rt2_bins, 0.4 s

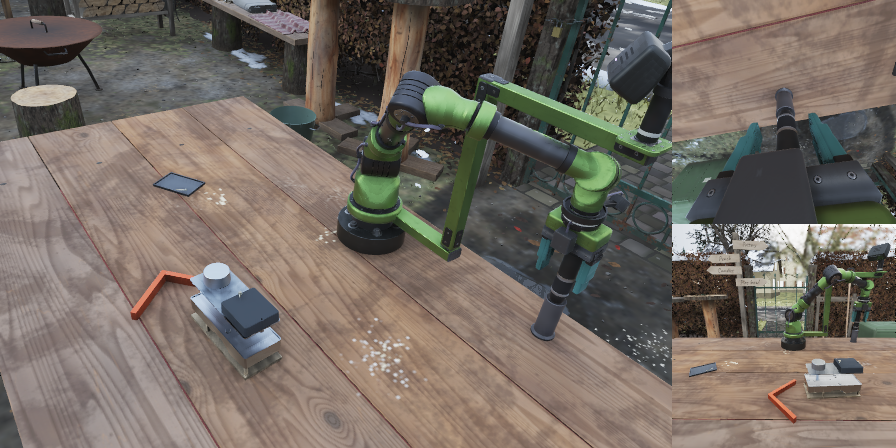R -55 449 168, -11 0 -99, -1 -100 1, 68. Camera 760 763 756, -53 -63 -56, -79 60 7

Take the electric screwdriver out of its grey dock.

0 117 128 128 129 117 128 71
